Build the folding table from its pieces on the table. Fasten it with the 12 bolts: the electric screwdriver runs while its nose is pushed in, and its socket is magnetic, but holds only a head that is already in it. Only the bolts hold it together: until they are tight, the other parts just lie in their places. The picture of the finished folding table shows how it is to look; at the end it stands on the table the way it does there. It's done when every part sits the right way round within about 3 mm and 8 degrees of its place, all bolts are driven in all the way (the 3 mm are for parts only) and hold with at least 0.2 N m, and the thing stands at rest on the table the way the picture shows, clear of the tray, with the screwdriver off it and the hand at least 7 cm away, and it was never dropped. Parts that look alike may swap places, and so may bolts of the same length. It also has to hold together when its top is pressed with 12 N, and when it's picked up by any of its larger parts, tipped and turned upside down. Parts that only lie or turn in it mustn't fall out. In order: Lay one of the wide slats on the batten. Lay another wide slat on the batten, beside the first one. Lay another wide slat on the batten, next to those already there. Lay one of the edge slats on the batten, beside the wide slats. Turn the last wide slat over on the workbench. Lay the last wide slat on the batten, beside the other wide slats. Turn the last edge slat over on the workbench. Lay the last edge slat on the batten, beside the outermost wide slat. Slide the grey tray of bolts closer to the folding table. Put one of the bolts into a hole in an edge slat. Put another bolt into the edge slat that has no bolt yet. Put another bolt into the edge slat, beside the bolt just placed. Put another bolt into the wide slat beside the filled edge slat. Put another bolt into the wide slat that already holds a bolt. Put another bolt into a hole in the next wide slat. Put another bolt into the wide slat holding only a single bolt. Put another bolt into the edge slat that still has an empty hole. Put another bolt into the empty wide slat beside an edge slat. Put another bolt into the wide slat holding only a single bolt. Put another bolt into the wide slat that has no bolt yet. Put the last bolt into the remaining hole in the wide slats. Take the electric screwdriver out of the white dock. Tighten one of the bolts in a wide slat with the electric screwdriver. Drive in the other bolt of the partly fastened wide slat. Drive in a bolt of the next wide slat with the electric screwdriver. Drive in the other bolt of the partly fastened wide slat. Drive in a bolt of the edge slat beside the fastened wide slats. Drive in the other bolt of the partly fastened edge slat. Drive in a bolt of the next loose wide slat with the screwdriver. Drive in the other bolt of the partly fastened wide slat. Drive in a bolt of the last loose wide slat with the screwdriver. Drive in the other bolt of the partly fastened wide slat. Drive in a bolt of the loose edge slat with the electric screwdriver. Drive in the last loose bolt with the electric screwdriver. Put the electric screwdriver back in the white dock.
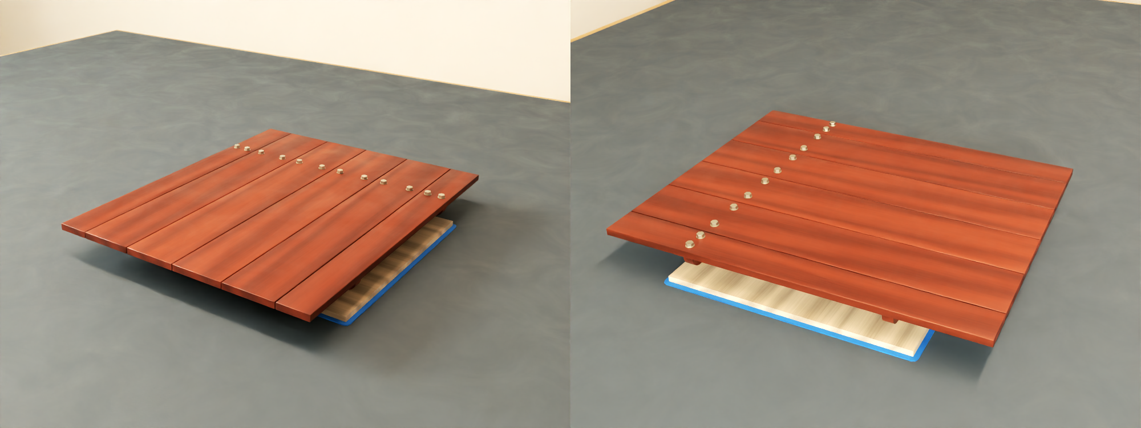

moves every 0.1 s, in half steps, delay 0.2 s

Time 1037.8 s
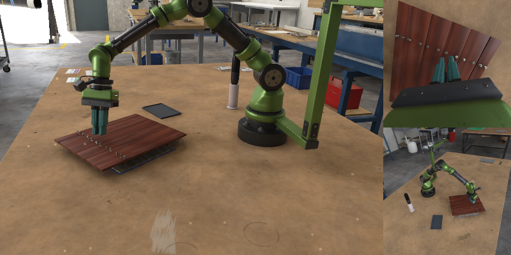C523 R429603467495597474402500522010e500512495

hold
hold
hold
hold
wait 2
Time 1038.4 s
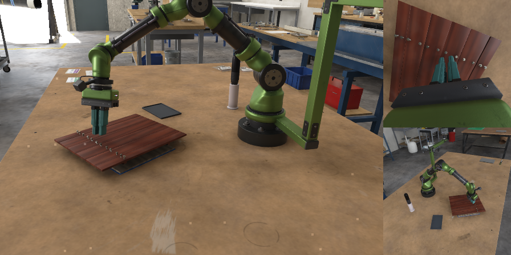C523 R429603467495597474402500522010e500512495

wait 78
R500500500500500500504
R505486509
R511464520503502500500
R527458542507506499500
R543464565510508497508
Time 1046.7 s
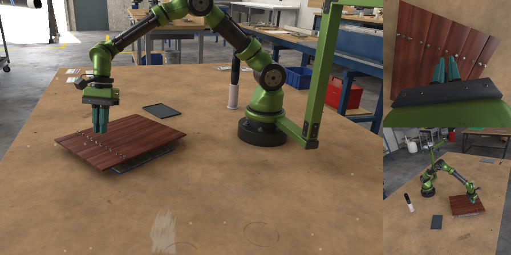C523 R429602467495597474402500521010e501512496

R550472583510510497500
R551476587510512497503
R554478588512510495500
R555478592512510495503
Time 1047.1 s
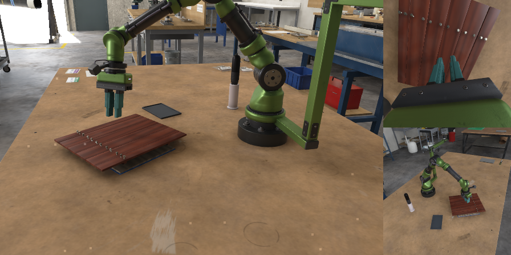C523 R437594480494598481404500527018e510503499

R552476592511510494500
R549474592511512494503
R551474590512512495500
R555474589513512494504
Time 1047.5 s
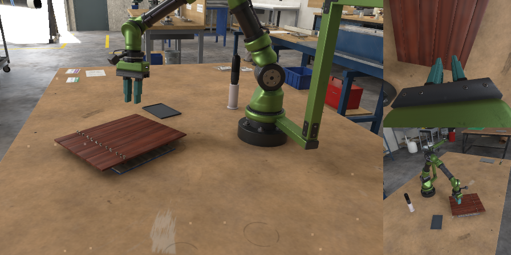C523 R450588502496599490407500536027e520496502

R561472587512512493500
R565470586512512493504
R568468586512512493500
R571468584512512493504
